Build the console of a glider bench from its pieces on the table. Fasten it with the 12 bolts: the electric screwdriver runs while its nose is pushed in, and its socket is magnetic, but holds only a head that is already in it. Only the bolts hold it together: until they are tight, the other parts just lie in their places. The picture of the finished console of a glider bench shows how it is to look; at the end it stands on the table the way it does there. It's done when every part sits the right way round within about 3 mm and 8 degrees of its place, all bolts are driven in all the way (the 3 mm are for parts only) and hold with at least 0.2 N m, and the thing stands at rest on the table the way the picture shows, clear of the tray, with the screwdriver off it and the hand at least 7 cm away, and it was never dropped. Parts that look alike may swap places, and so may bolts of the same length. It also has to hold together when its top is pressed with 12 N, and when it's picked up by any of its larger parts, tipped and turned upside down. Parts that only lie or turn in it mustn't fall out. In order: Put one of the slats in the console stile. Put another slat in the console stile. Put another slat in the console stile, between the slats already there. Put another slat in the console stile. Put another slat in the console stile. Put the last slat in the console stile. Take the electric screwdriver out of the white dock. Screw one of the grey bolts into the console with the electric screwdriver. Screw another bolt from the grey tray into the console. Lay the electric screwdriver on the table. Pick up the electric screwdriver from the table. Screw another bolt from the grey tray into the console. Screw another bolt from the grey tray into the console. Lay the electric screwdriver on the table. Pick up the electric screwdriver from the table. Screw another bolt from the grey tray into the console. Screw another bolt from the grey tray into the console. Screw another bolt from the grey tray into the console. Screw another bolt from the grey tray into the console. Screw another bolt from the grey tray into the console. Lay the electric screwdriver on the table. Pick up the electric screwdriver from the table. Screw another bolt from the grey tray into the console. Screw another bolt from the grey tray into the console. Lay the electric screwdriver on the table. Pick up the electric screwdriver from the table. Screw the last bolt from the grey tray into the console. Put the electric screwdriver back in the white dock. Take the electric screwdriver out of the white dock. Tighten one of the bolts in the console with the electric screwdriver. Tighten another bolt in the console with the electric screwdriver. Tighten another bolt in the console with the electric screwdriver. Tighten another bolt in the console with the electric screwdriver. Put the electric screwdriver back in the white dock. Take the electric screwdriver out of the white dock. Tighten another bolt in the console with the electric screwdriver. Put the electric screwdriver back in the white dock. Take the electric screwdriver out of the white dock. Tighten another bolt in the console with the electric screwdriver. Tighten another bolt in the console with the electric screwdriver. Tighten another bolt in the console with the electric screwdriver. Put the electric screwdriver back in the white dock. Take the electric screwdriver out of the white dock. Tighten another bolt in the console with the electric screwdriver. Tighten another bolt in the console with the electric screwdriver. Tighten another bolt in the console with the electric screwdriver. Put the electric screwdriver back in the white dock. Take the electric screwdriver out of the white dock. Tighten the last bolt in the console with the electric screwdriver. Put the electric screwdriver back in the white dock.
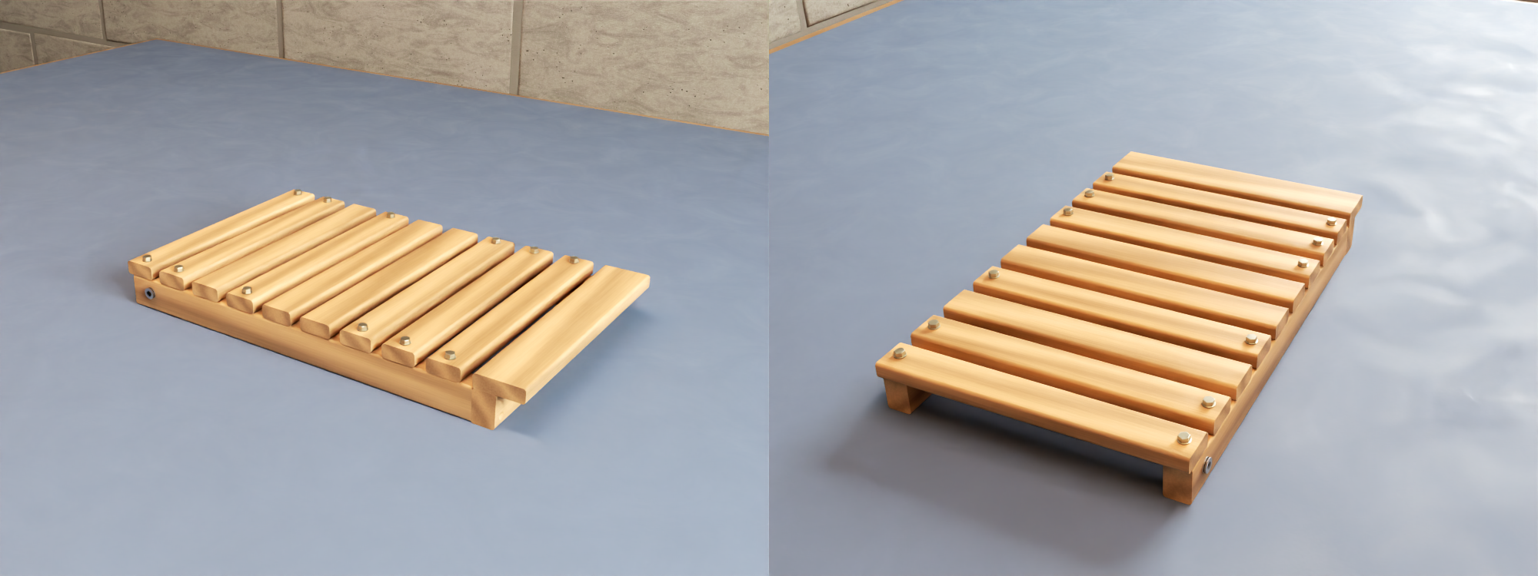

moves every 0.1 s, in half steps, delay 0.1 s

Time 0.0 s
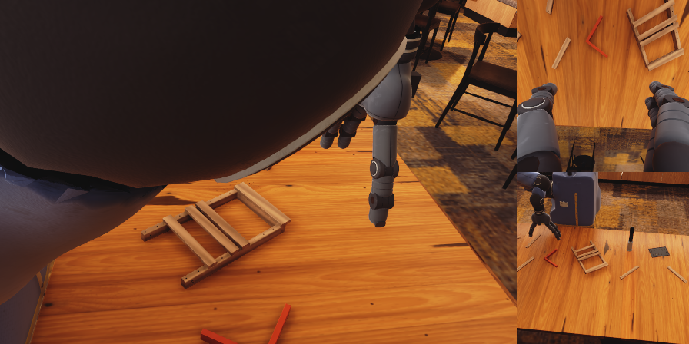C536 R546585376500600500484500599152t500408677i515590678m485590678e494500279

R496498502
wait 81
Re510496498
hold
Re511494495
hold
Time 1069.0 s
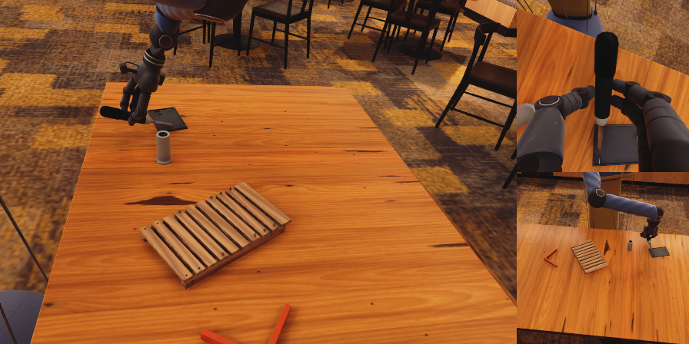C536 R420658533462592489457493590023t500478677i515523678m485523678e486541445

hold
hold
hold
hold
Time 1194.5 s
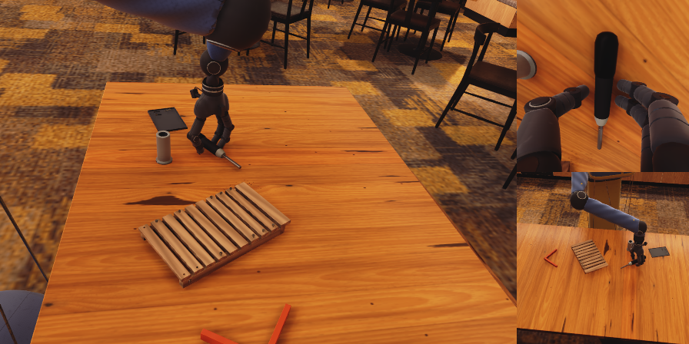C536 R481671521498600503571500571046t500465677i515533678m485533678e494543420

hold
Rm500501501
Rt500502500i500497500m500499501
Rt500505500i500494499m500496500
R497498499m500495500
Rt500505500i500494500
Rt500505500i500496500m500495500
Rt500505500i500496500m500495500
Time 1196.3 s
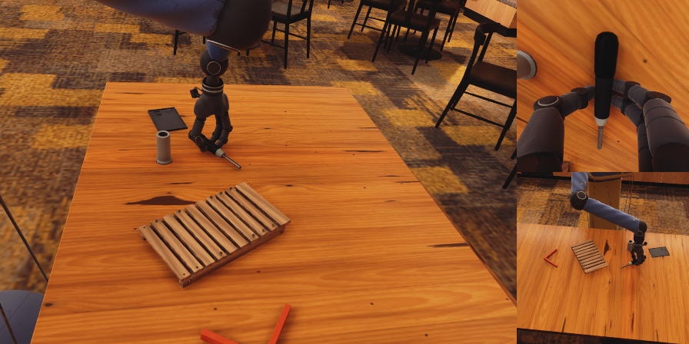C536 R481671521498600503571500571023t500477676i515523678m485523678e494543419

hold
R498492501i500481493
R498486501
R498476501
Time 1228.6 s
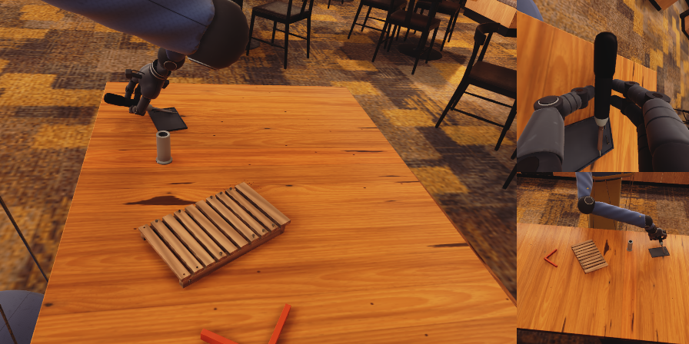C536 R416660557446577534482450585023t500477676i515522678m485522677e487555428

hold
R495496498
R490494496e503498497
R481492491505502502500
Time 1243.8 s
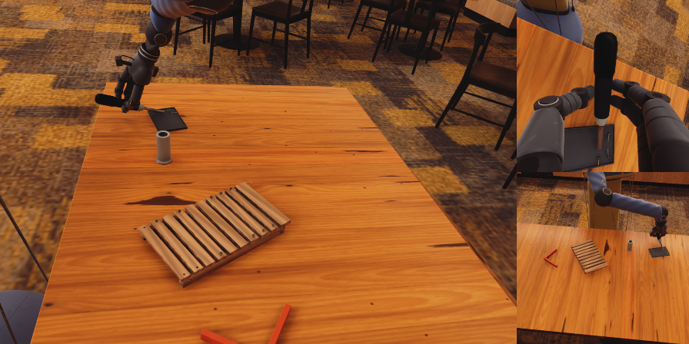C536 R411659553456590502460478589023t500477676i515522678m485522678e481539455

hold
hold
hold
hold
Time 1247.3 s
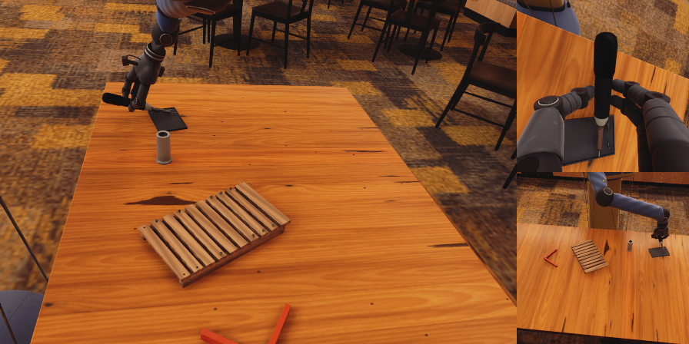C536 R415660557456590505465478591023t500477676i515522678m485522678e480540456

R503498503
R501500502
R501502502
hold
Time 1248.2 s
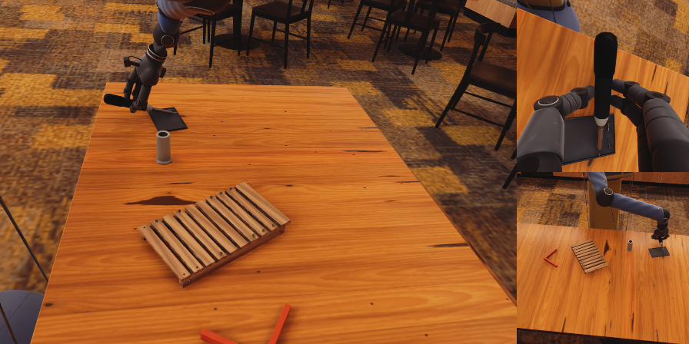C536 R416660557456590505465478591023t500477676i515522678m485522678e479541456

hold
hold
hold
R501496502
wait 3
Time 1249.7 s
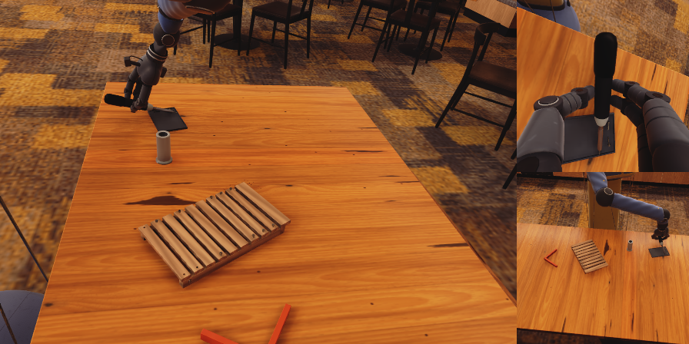C536 R416660558456590505465478591023t500477676i515522678m485522678e479540456

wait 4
R496496500
R490496498
R480492493495498498500
R471490488490496496500
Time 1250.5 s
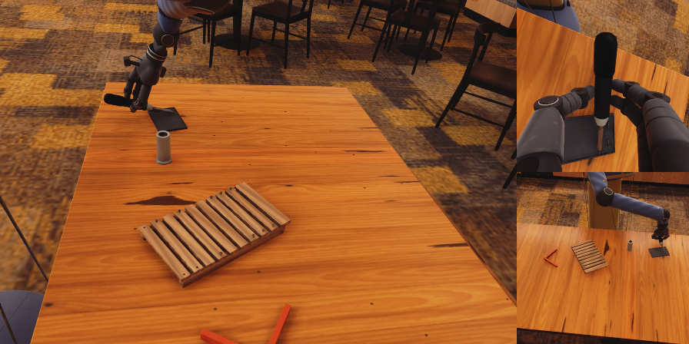C536 R416660557456590505465478591023t500477676i515522678m485522678e479541456

R469488489487494495500
R478488494487494495500
R488490498491496495500
hold
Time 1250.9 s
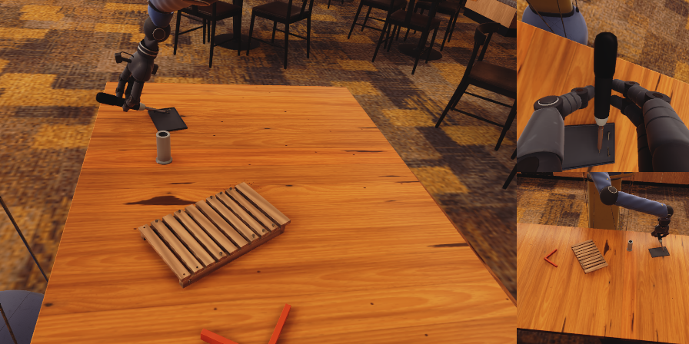C536 R410658555460591495461488591023t500477676i515522678m485522678e475537464

hold
hold
hold
hold
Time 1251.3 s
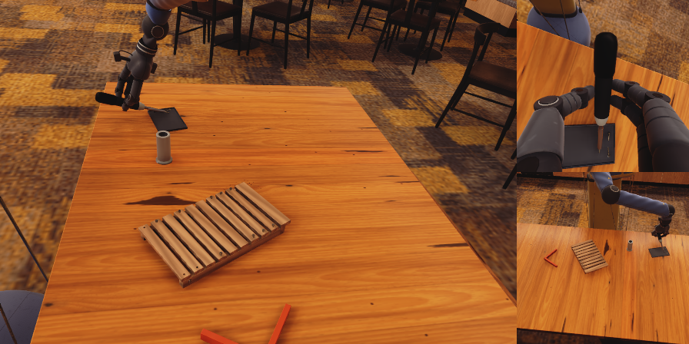C536 R410658555460592494460489591023t500477676i515522678m485522678e475537464

hold
hold
hold
hold
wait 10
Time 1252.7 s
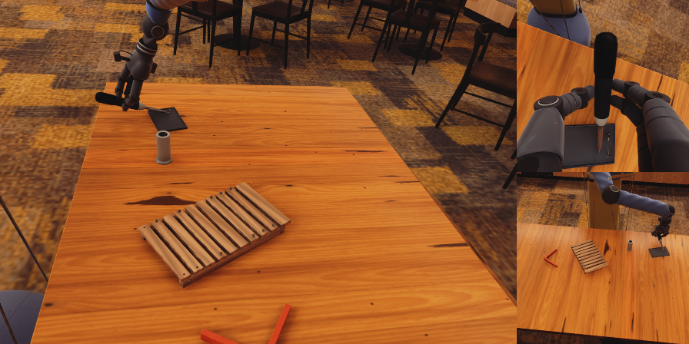C536 R410658555460592494460489591023t500477676i515522678m485522678e475537464

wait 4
R497492499
R497474499e503482503
R500452496
R505426487500504500500
R511408474503508501500
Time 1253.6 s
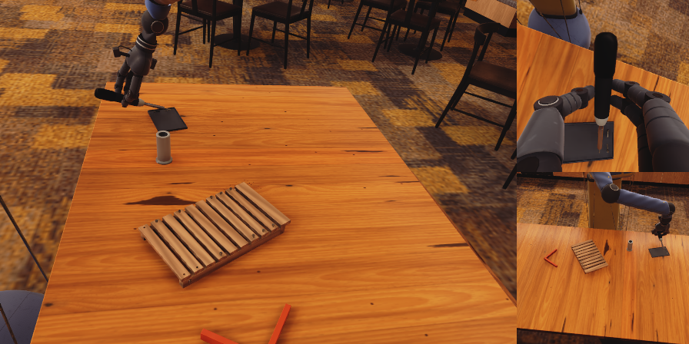C536 R410654554460592494460489591023t500477676i515522678m485522678e476534464

R518402460503510503500e554458433
R521410452504512505500
R525428442508516508500
R530450428508518509500e556498376
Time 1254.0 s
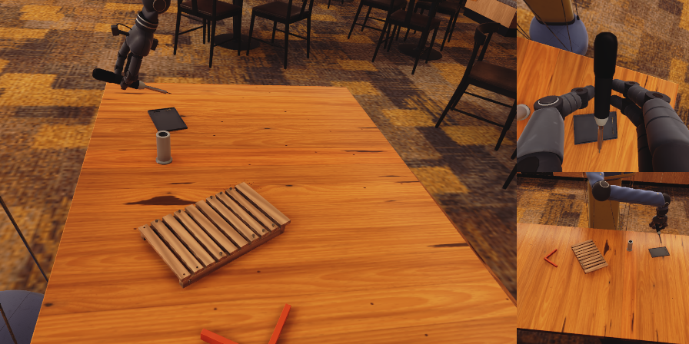C536 R415632545459591502469484594023t500477676i515522678m485522678e491525443

R534472421508520509500m500483494
R534484422508522509500
R534492422509522511500
R536492426509520511500e525520359
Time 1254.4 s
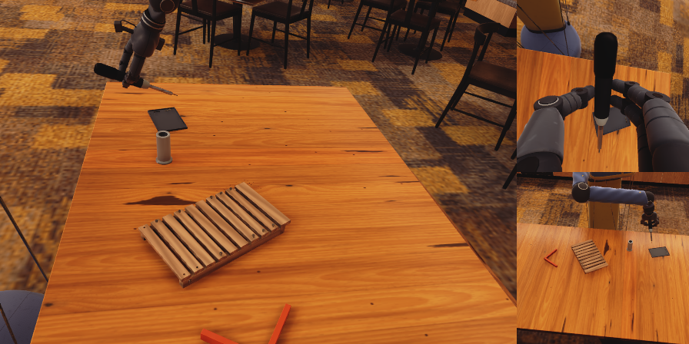C536 R421627530455588513484477596023t500477676i515522678m485522678e498528421

R535490424509520511500
R533488423507520512500
R534488422508520514500
R535486424508518514500e494510357
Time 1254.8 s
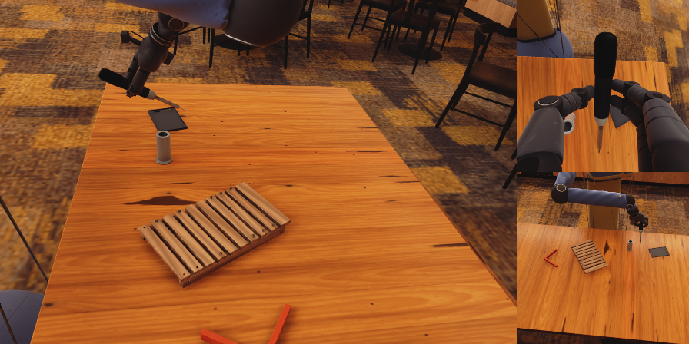C536 R429625514451583527501470595023t500477676i515522678m485522678e502532389

R535486424508518514500
R535484424509518516500
R534484422509518516500e474500361
R534484422507518517500
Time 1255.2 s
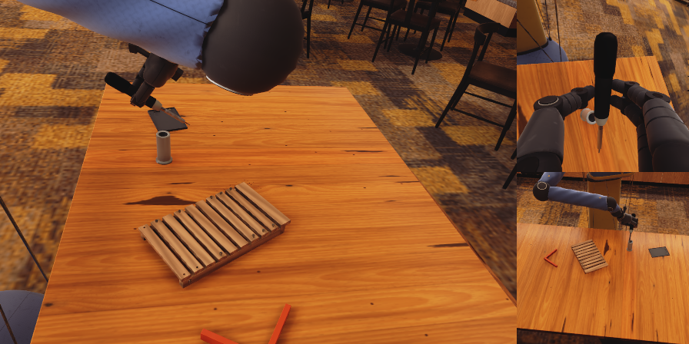C536 R438622497447575540518464592023t500477676i515522678m485522678e499534358

R535484424507518517500
R535484424507516517500
R535482424508516518500e454484387
R533484423508516518500
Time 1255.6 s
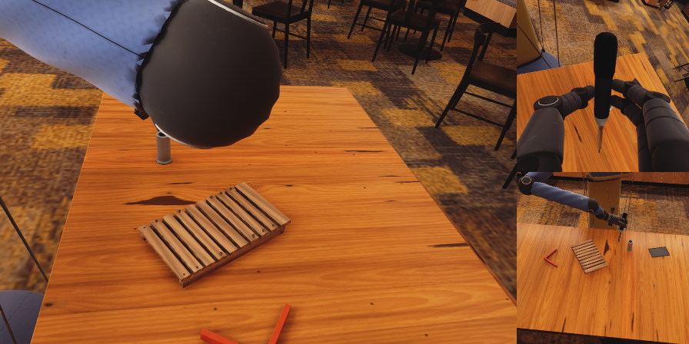C536 R447619478445565552537463585023t500477676i515522678m485522678e489532325

R534484422508516518500
R536486422509514520500
R537486423509514520500i500482494
R535490424507514521500e453476426
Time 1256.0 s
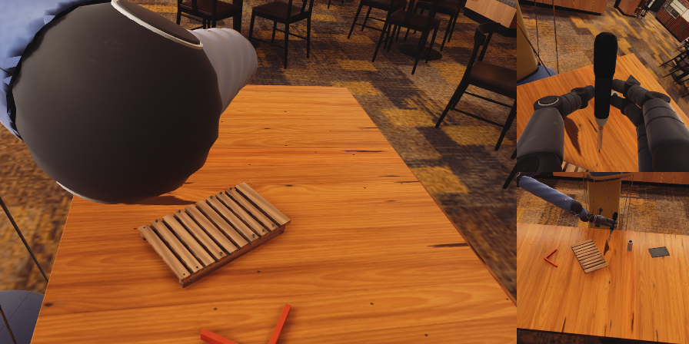C536 R454616463443555561550464579023t500477676i515522678m485522678e480529308

R535494424507512521500
R533500425507512521500
R533506425507512521500
R533510423507512521500
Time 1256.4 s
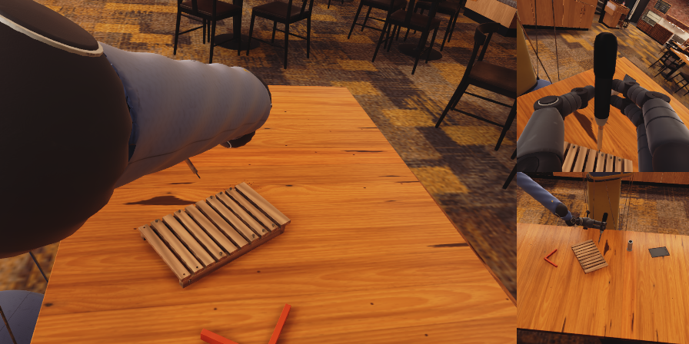C536 R462615446442542570563469571023t500477676i515522678m485522678e470525294

R534512422507510521500
R535512424508510523500
R535506429508508523500
R534502427508508523500
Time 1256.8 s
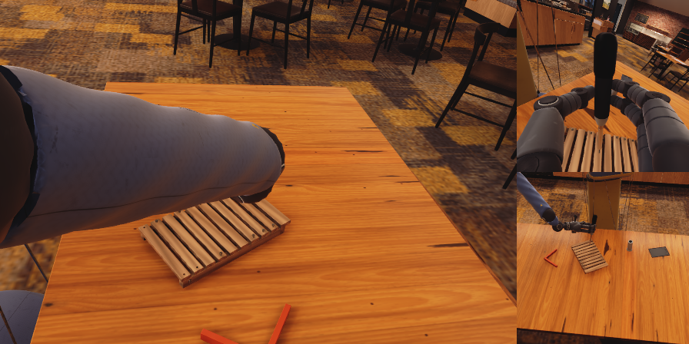C536 R472617427442527577574478563023t500477676i515522678m485522678e461523284

R534498427506508524500
R534498427508506523500e489496489
R533498425508506523500
R535502424508506523500
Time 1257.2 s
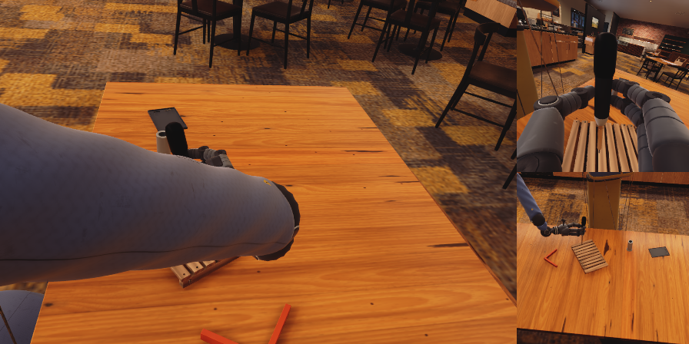C536 R480617410443513581580488558023t500477676i515522678m485522678e458522280

R530516428508504523500
R526526439507502521500
R517532462504502514500
R505528487
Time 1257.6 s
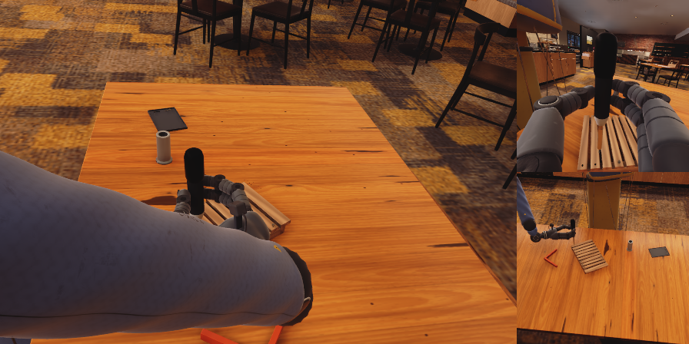C536 R487622395444500583583499556023t500477676i515522678m485522678e457527281

R498516501501500502500
hold
hold
hold
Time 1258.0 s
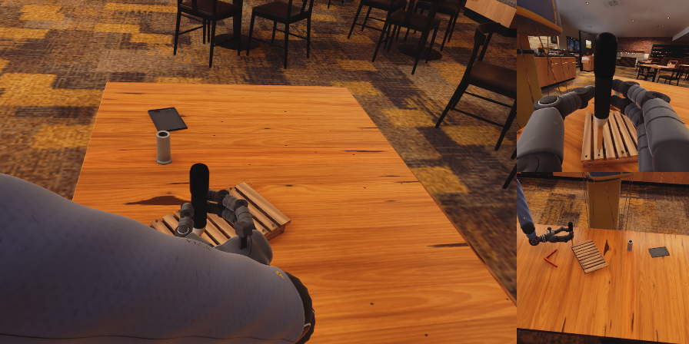C536 R488625394445498583583500555023t500477676i515522678m485522678e457529282

hold
hold
hold
hold
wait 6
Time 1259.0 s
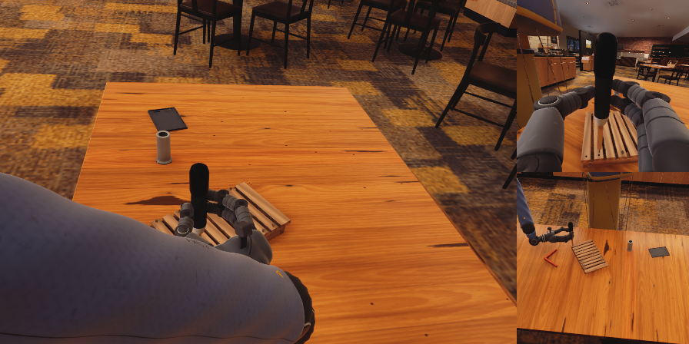C536 R488625394445499583583500555023t500477676i515522678m485522678e458529282

hold
hold
hold
hold
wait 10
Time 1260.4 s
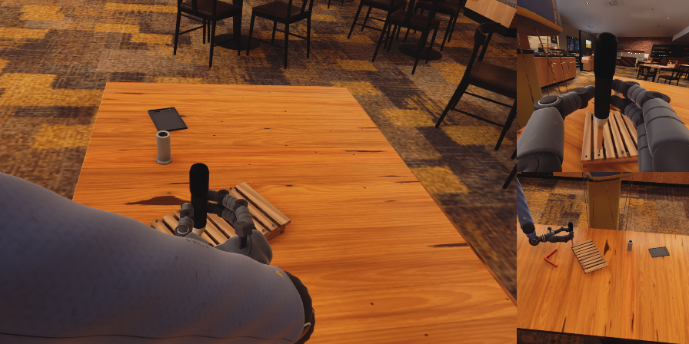C536 R488625394445499583583500555023t500477676i515522678m485522678e458529282

hold
R496498502
R494504502
R493508503
R493510503
R494508502
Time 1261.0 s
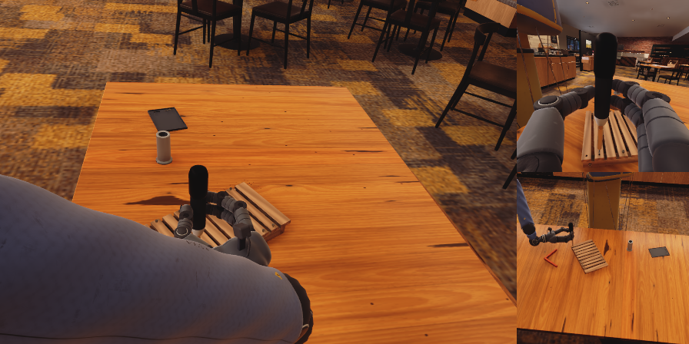C536 R487627395445498583583500555023t500477676i515522678m485522678e458531283

R497502503
hold
R498496501
hold
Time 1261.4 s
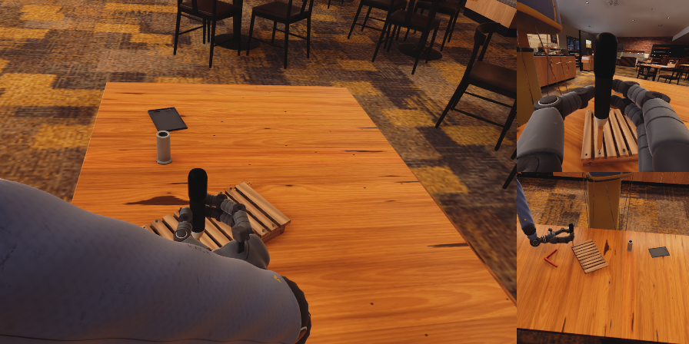C536 R487628395445499583583500555023t500477676i515522678m485522678e458531283

hold
hold
R496498502
R496502502
R496502502
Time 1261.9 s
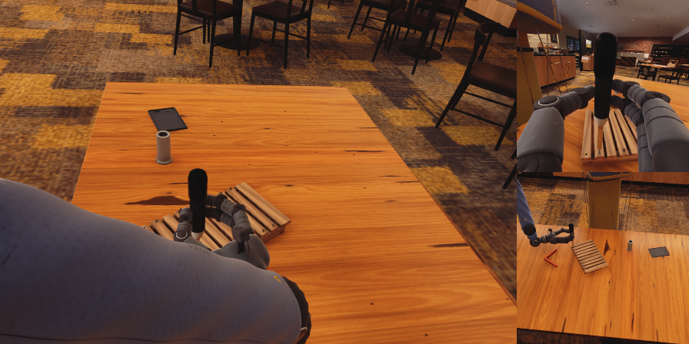C536 R487629395445499583583500555023t500477676i515522678m485522678e458531283

R496502502
R497502499
hold
hold
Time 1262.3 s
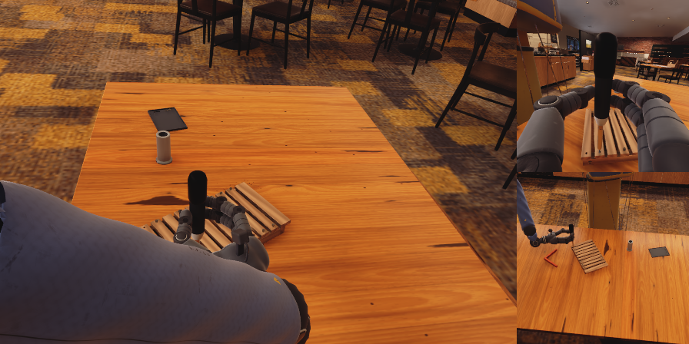C536 R487630395445498583583500555023t500477676i515522678m485522678e458532284

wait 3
R496498502
R502498504
R507496506
hold
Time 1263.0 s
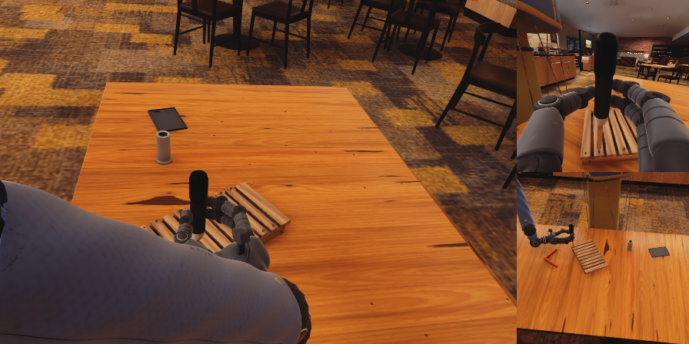C536 R488630395445498583583500555023t500477676i515522678m485522678e459532284

Ri500482493
R490496496
R482494488
R485494491
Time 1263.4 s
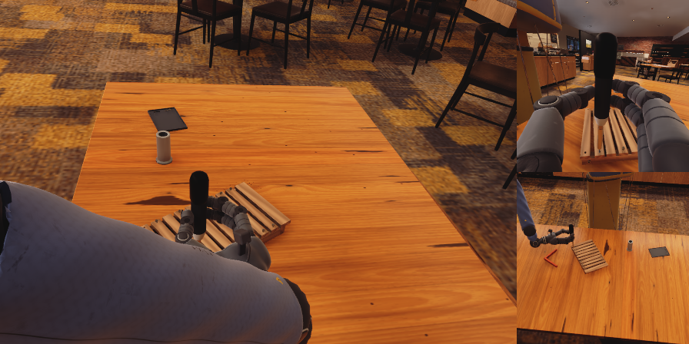C536 R487630394445499583583500555023t500477676i515522678m485522678e458532283

R493496499
R503498507
R511498515
R507496512
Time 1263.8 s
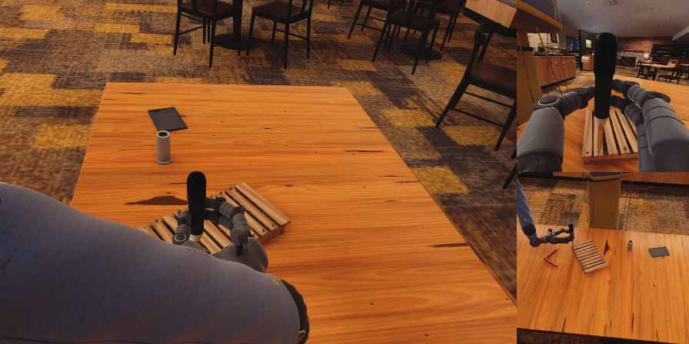C536 R487630395445499583583500555023t500477676i515522678m485522678e458532283

hold
R490496496
R483496490
R485496491
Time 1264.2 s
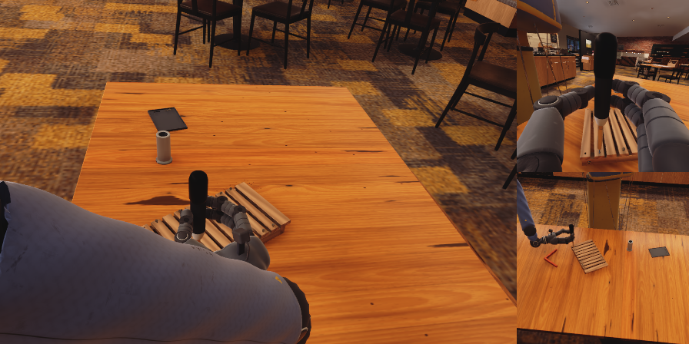C536 R487630395445499583583500555023t500477676i515522678m485522678e459533284

hold
R503498507
R511496515
R508496514
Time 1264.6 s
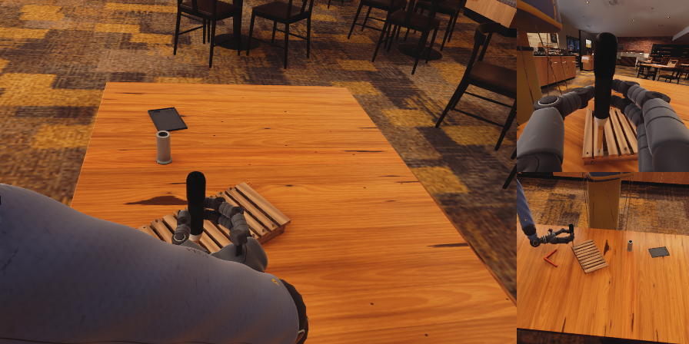C536 R487630395445499583583500555023t500477676i515522678m485522678e458532283

hold
R494496496
R492496491
R492496492
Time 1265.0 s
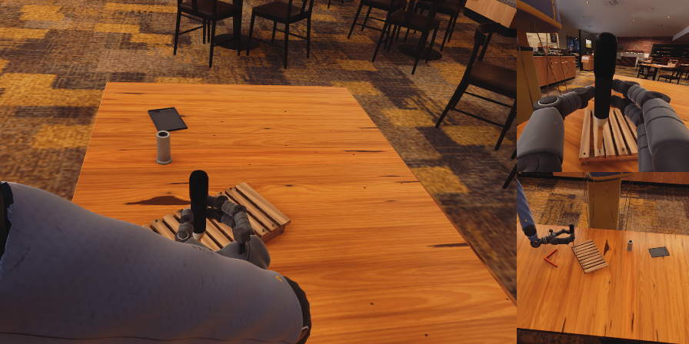C536 R487630395445499583583500555023t500477676i515522678m485522678e459533284

hold
hold
hold
Re491548508
hold
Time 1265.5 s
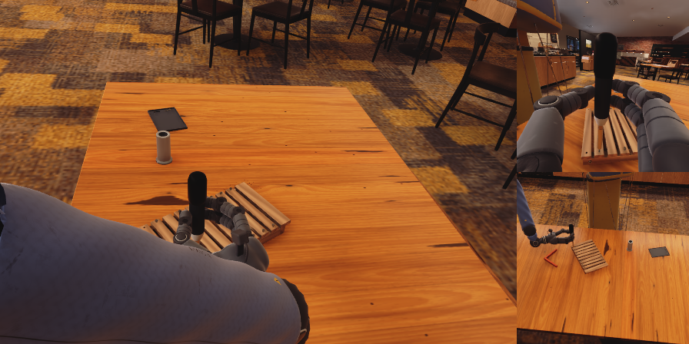C536 R487630395445499583583500555023t500477676i515522678m485522678e458535284

R495496498
R496498500
R496502502
R496506502
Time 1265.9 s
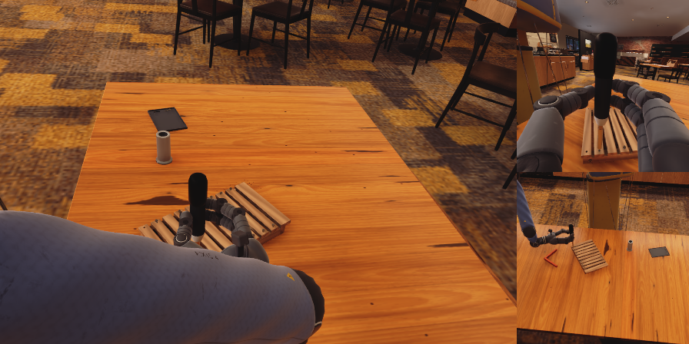C536 R487631395445499583583500555023t500477676i515522678m485522678e457539284

R496504502
hold
R496498500
hold
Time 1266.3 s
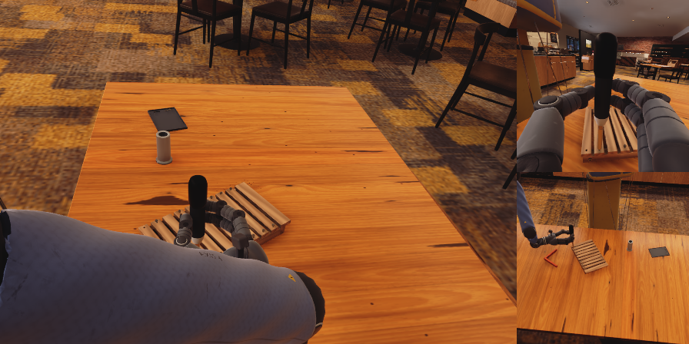C536 R487632395445498583583500555023t500477676i515522678m485522678e457539285

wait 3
R498498501
R503496503
R504496505
hold
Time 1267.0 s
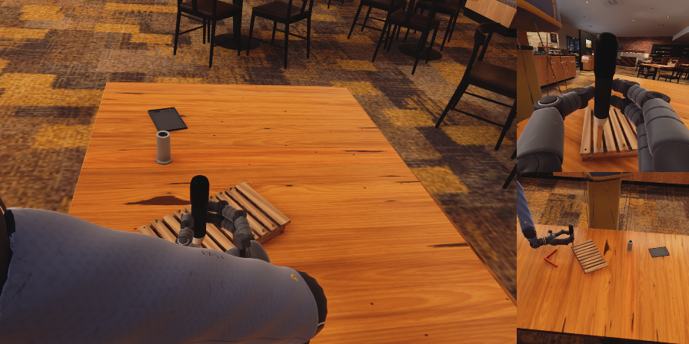C536 R488632395445498583583500555023t500477676i515522678m485522678e458539285

R493496499
R486494493
R483496492
R490496496
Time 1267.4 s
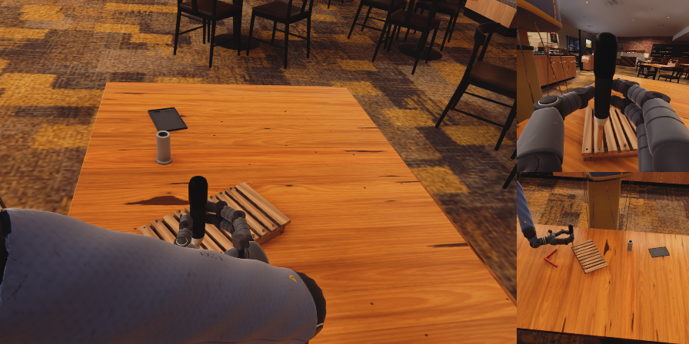C536 R486632394445499583583500555023t500477676i515522678m485522678e457539284

R497496503i500483494
R507496510
R508496514
hold
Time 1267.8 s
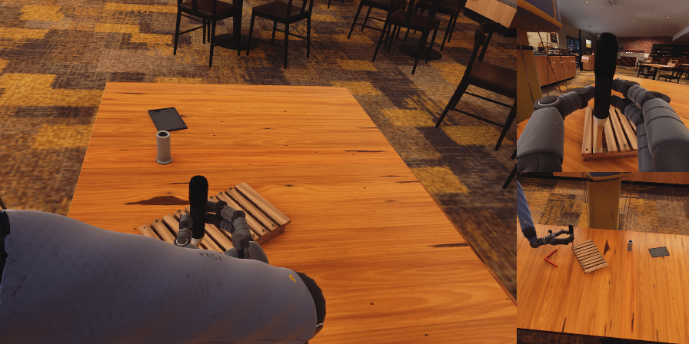C536 R488632395445498583583500555023t500477676i515522678m485522678e458540285

R496496500
R486496493m500484494
R483496490
hold
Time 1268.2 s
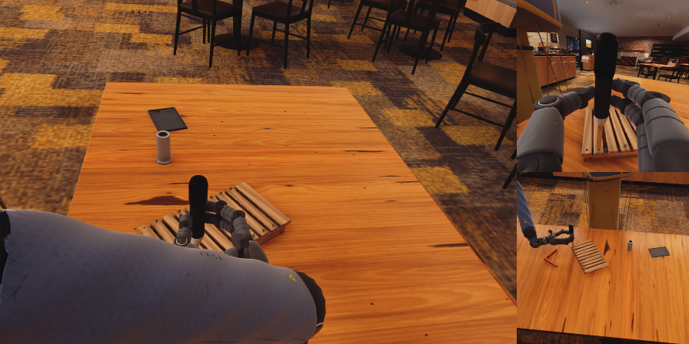C536 R486632394445499583583500555023t500477676i515522678m485522678e457539284

R497496503
R505496513
R508496514
hold
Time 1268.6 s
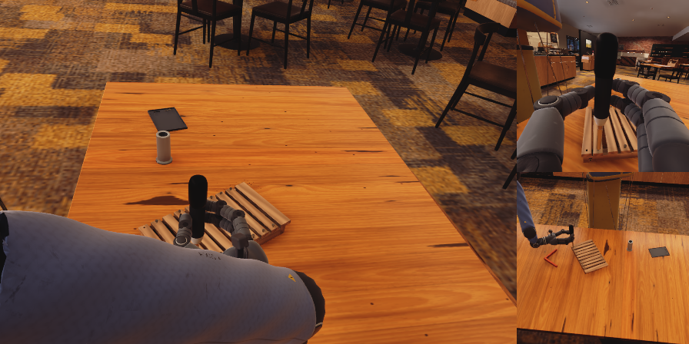C536 R487632395445498583583500555023t500477676i515522678m485522678e457539285

R496496500
R486496493
R483496490
hold
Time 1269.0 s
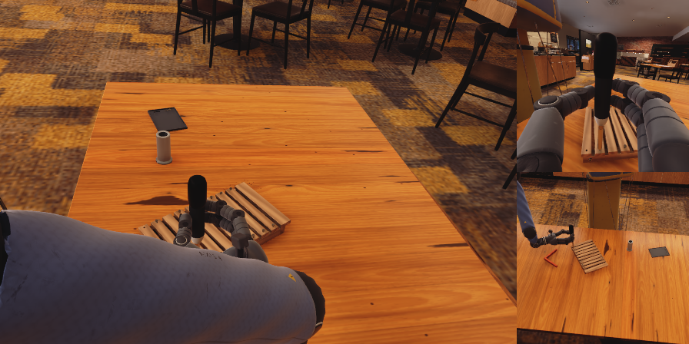C536 R486632394445499583583500555023t500477676i515522678m485522678e456539284

R496496502
R502496506
R504496505
hold
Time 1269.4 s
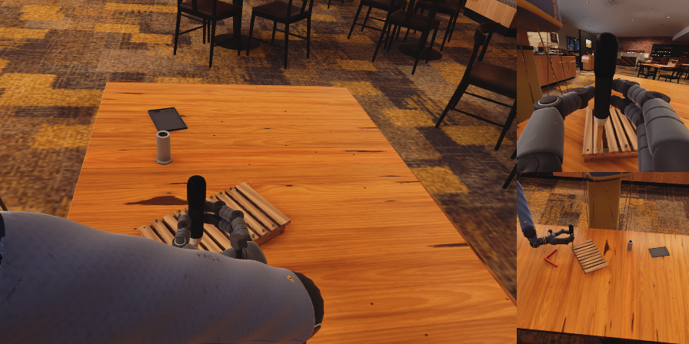C536 R487632394445498583583500555023t500477676i515522678m485522678e457539285

hold
R496496502
hold
Re500546520
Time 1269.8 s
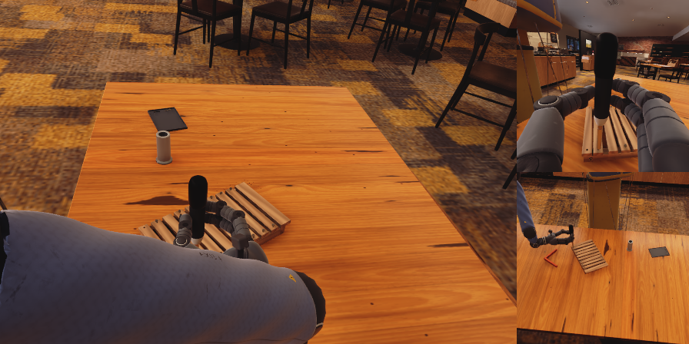C536 R487632394445498583583500555023t500477676i515522678m485522678e457539285

hold
R494502501
R494508502
R494506502
